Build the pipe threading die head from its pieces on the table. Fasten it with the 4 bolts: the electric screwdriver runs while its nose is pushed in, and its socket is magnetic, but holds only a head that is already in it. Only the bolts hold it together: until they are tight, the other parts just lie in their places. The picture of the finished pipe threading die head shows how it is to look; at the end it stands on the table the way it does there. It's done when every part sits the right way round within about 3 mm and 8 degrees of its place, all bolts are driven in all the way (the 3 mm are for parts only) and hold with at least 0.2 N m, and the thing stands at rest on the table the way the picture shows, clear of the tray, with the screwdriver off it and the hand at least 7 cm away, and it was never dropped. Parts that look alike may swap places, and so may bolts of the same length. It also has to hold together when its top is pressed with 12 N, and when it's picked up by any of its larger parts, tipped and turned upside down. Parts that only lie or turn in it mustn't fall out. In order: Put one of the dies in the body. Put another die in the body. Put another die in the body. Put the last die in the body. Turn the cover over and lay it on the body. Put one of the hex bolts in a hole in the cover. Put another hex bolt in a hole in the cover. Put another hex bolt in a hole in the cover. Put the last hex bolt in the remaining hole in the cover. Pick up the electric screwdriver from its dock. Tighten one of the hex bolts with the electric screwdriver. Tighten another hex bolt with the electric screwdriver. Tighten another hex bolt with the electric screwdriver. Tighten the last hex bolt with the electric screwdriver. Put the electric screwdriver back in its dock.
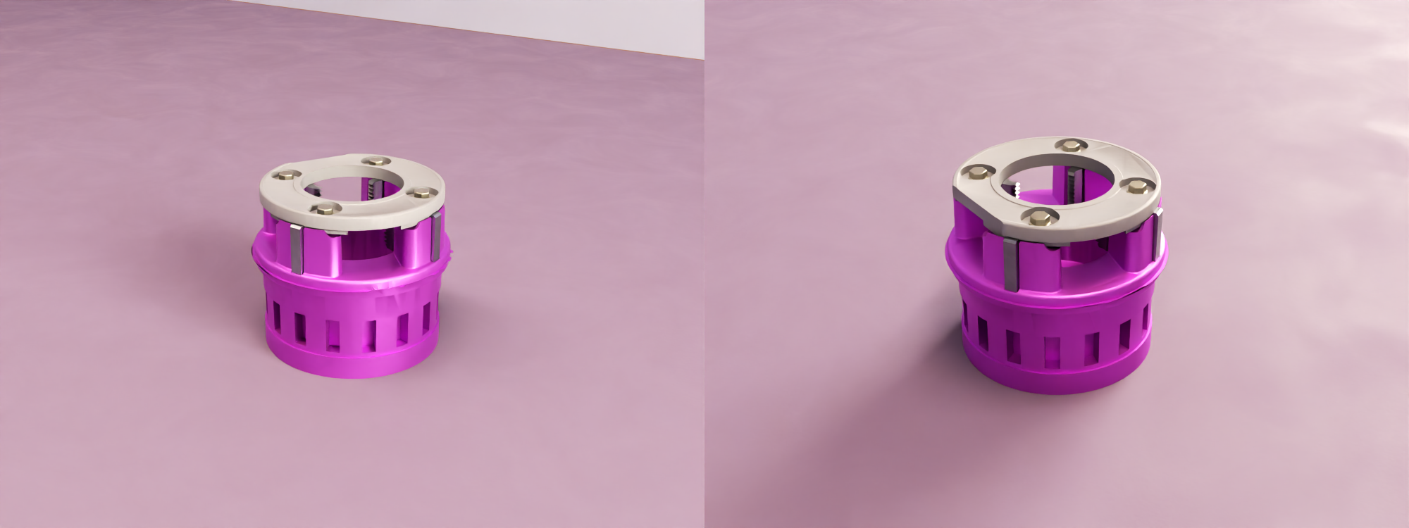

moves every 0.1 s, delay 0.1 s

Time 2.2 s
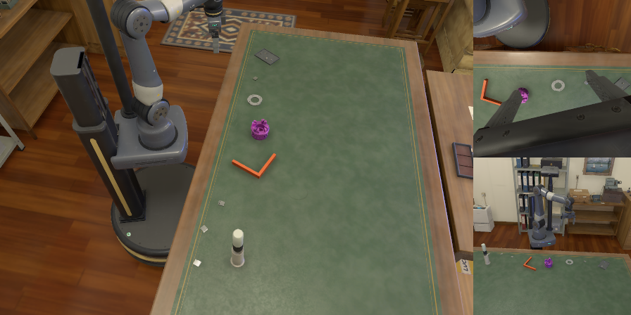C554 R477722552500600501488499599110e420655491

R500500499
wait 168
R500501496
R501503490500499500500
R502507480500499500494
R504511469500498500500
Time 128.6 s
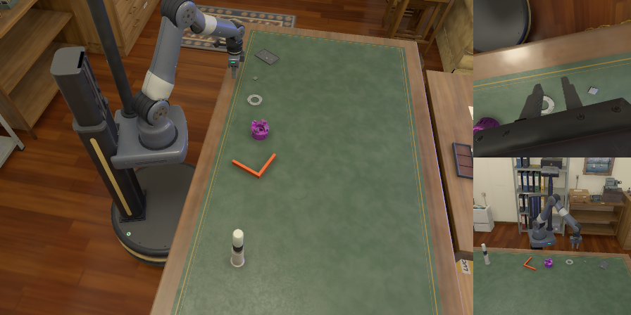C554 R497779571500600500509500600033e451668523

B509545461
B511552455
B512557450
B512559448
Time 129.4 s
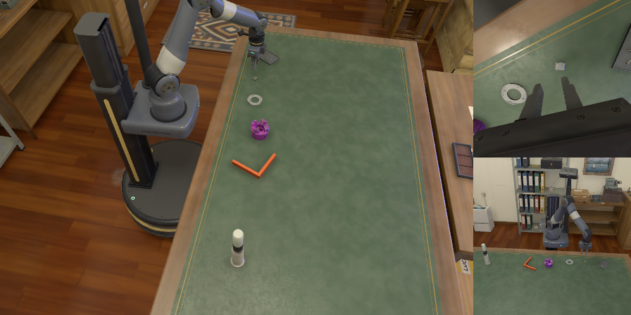C554 R523779587500600500534500594033e466668553

B503515486
hold
hold
hold
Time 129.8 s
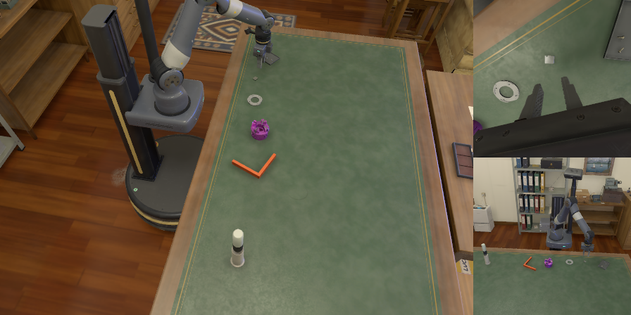C554 R528779589500600500539500592033e469668557

hold
hold
hold
hold
hold
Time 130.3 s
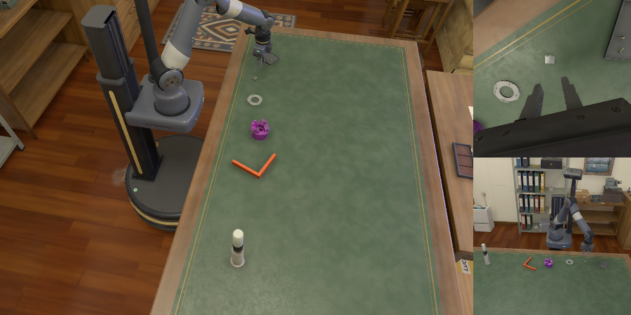C554 R528779589500600500539500592033e470668557

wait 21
R499500499499501499500
R498503499496502498500
R496506500492505496500
R494510502488508492500
R494512502485509488500
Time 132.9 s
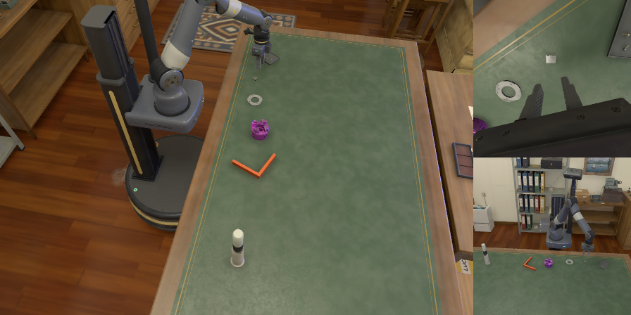C554 R528781589503600494543505590033e469669559

R494513501485510485500
R494512501487509484500
R493511502488507482500
R494511502491505481500
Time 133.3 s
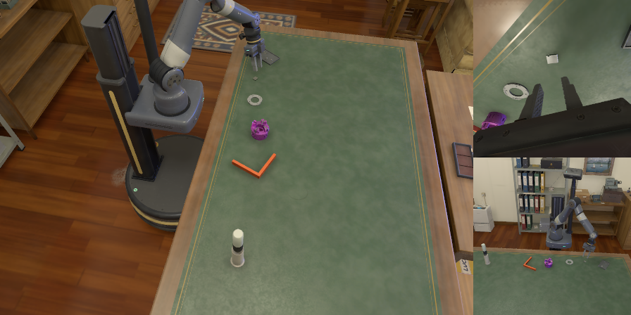C554 R525787590520593470557513581033e468672569

R494511503494504480500
R494513504496503482500
R495518505498501485500
R497518503500500491500
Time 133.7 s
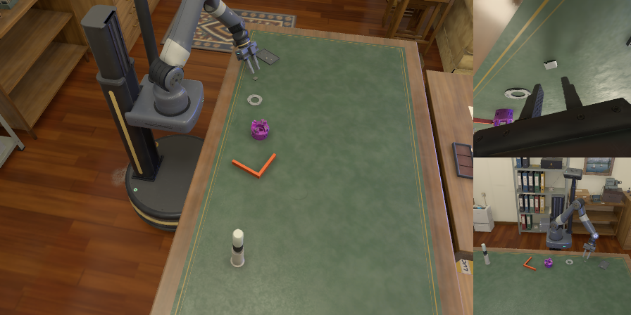C554 R523792591542581459565505576033e466676578

R498514501500500496500
R499509499
hold
hold
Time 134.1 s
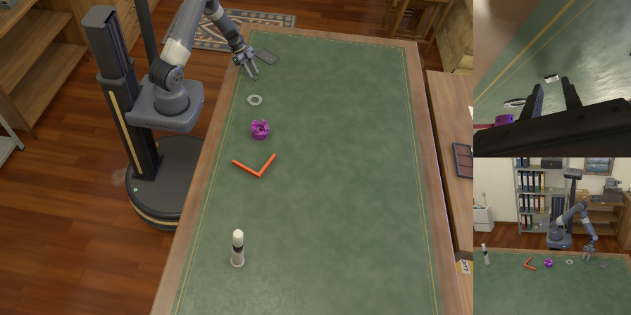C554 R522799592549576458565500576033e467680584

hold
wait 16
R500500500
R500502500501501500500
R501503499
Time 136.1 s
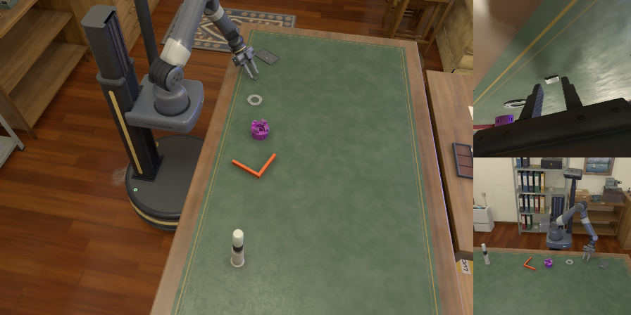C554 R522799592549576458565500576033e467680584

R502504498
R503504499
R503503498
R502502497
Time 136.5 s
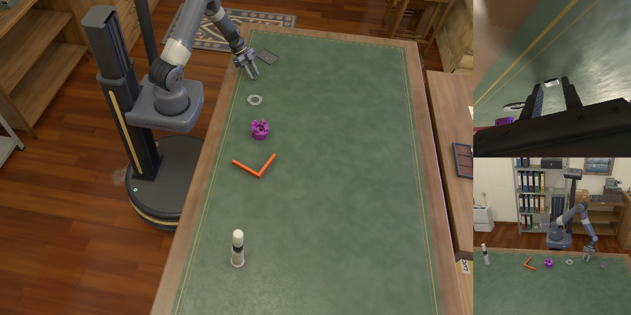C554 R523801592549577458566500576033e468681585

R501501496
R502501497
R500500500
hold
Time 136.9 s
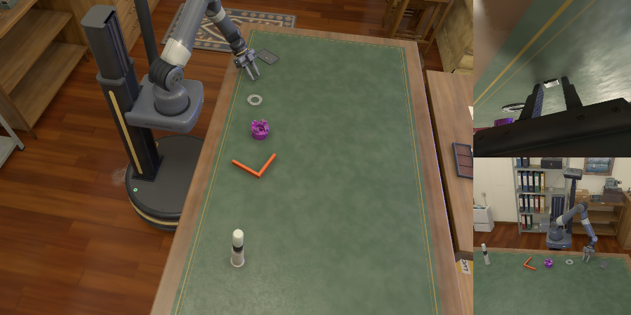C554 R524801591549577458566500575033e469682585

hold
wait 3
R499500500500500500467
hold
hold
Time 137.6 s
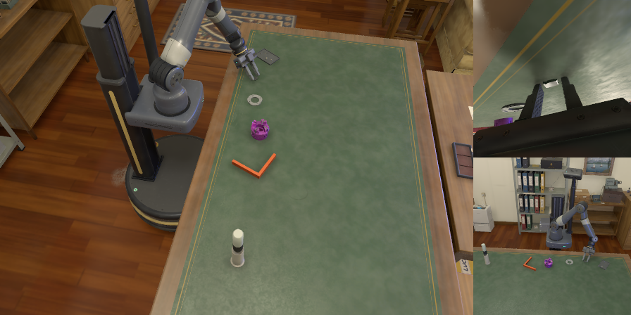C554 R524801592549576458566500576031e469682585

hold
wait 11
R500499499
R500494498
R500488497
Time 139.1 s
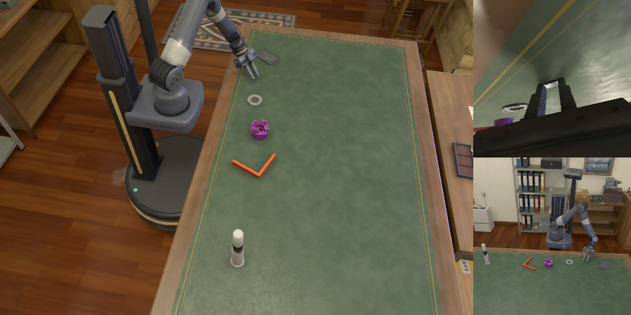C554 R523801592549576458566500576022e469682585

R497482489500503504500
R492477477499505509500
R489478466500507513500
R487482459502509516500
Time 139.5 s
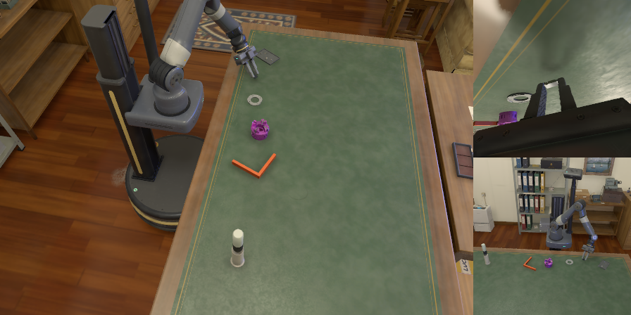C554 R522794587542579456568505573022e467676578

R486484457504511517500
R485485457506511517500
R484486457509512517500
R483489458512513517500
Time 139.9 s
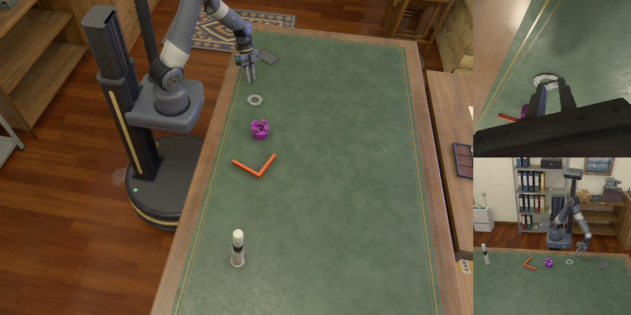C554 R516787569514589457575518563022e465668563

R484492458515513517500
R485494458517514516500
R485497460519516514500
R484501461521517513500
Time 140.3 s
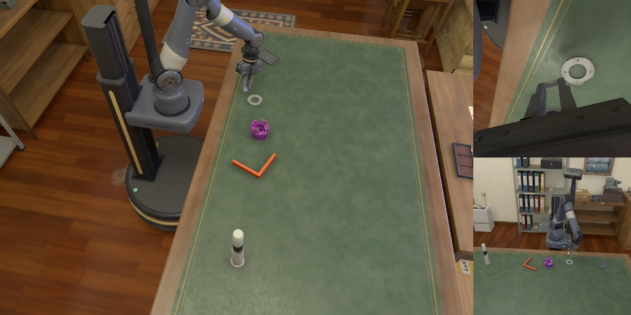C554 R509783551485597479582524552022e464663546

R485504464521517510500
R486507467522518508500
R488511469523519505500
R492514470523519503500
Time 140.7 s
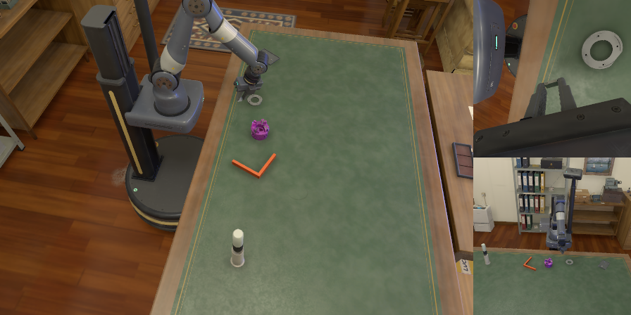C554 R503785535469594517590523537022e468664531

R494514472522519500500
R494513472521520497500
R495511471520520494500
R496511470519521492500
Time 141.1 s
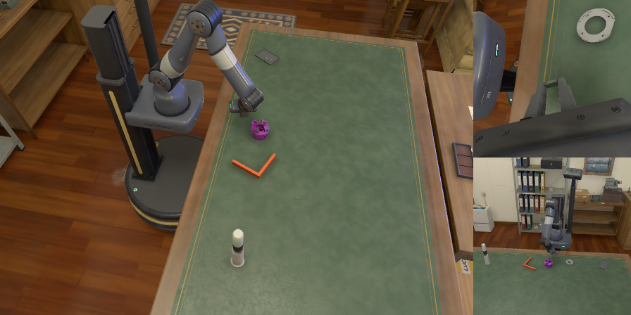C554 R500790523480581556598513515022e473671511

R497512475514518493500
R498515481510514493500
R498514490506508496500
R498511497502503499500
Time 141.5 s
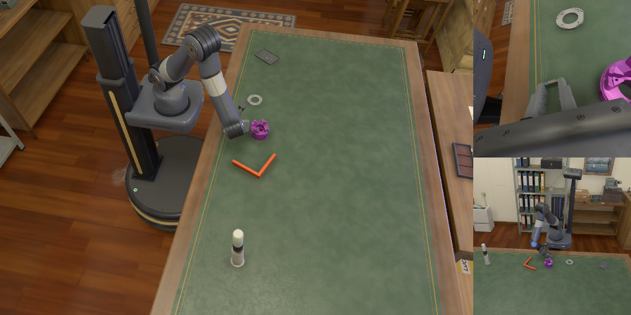C554 R499796511507566575600501490022e471680491

R499506501
hold
hold
hold
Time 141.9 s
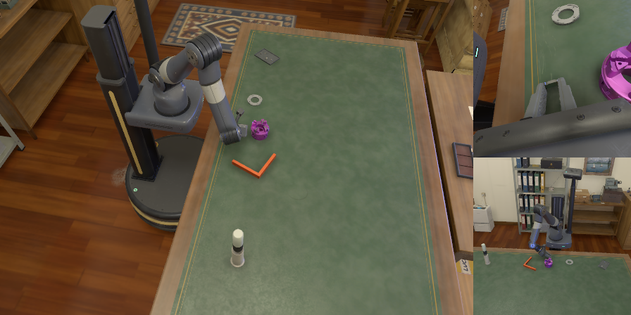C554 R499799511509565576599500487022e472682488

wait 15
R500502501
R499503501
R499503501
R500500500
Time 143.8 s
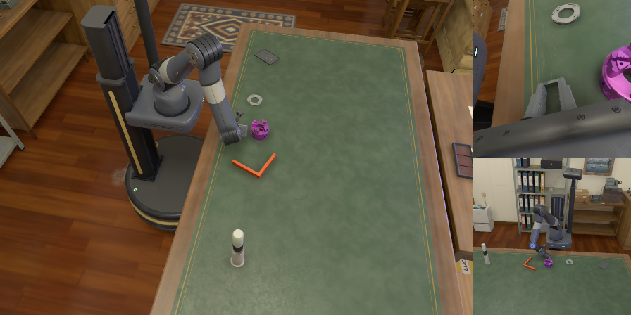C554 R499800511509565576599500488022e473683488

hold
hold
hold
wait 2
R499499501500500499515
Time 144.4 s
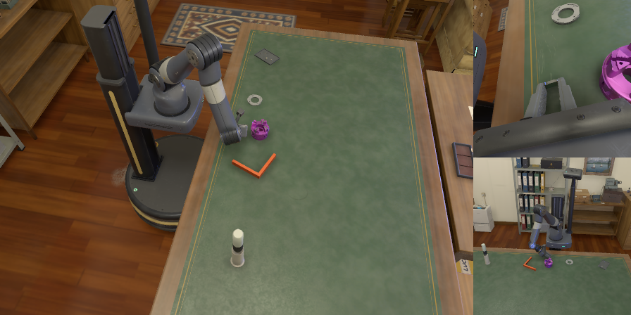C554 R499800511509565576599500488022e473683488

R499499501500500499512
hold
R500500500
hold
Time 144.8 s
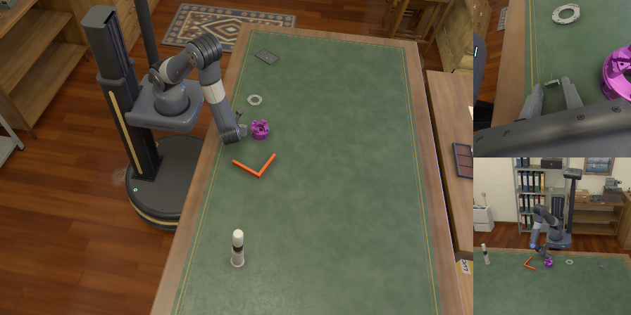C554 R499800511510565576599499488034e473683488

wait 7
R500500500498500501500
R500500500495500501500
R499501501488500501500
R499502502480500502500
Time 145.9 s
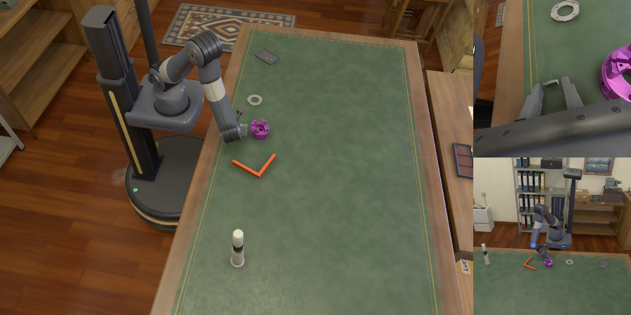C554 R499800511509569572599500487034e472682489

R499501502475500503500
R500501502472500503500
R500502501471500503500
R500501500472500503500
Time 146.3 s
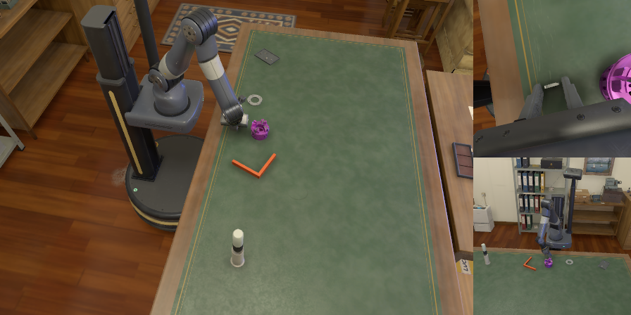C554 R499801512505591541599500487034e469671504

R500499500475500503500
R500499500479500502500
R500500499484500502500
R500499499490500501500
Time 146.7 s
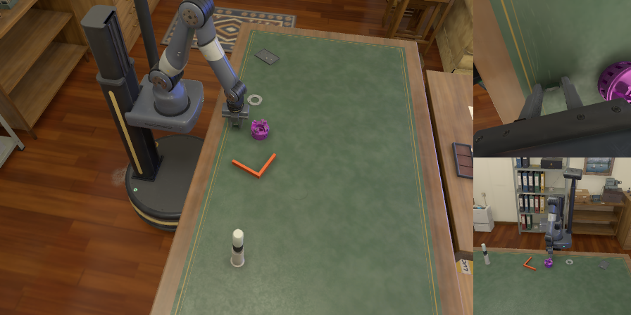C554 R499801512501600507599500488034e466665519

R500499500495500500500
R500500500498501500466
hold
hold
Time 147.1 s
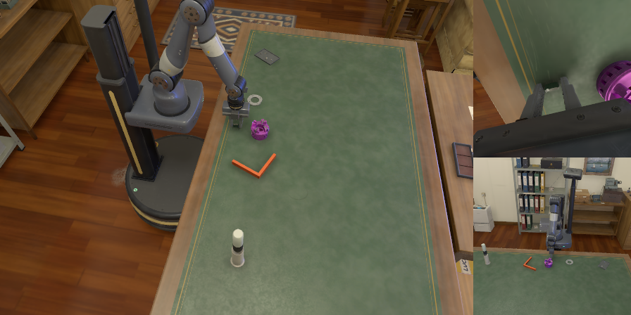C554 R499801512500600500599500487026e466665522

hold
hold
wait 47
R500498499
R500493499
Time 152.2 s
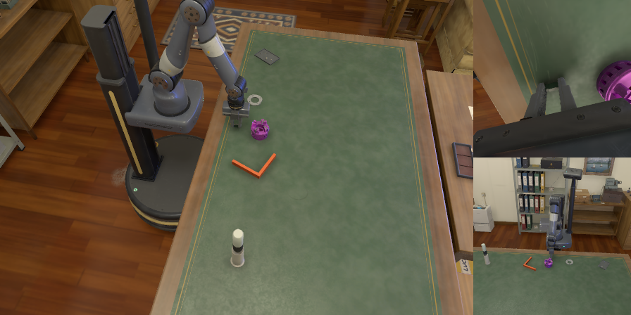C554 R499801512500600500599500487022e467665522

R502485499500501499500
R509473498501507497500
R515466495503512495500
R518468493504514494500
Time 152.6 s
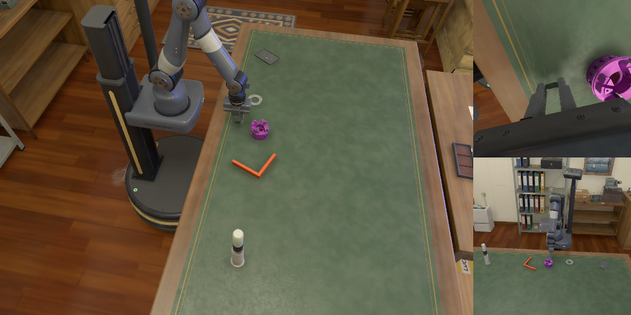C554 R502792511503600501598497480022e460662524

R520473492505515494500
R524473492507518494500
R526479491510519496500
R526495492512518499500
